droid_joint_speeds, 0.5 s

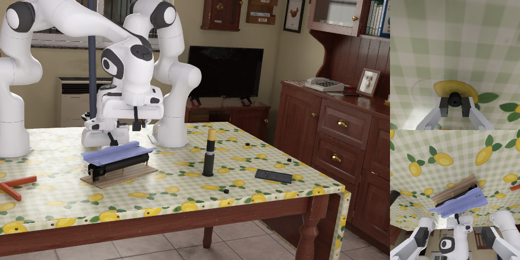R joints 12 29 19 90 7 81 -141, 583 -33 257, -40 7 -91, -18 -98 0, 78. L joints 64 20 3 156 -15 3 -94, 186 3 19, 0 0 -100, 8 -100 0, 19. Camera 2086 -572 699, -85 44 -27, 44 89 9

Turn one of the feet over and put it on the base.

[0.00, 0.00, 0.00, 0.00, 0.00, 0.00, 0.00, 0.03, -0.13, -0.21, 0.15, 0.07, 0.28, 0.04, -0.01, 0.99]
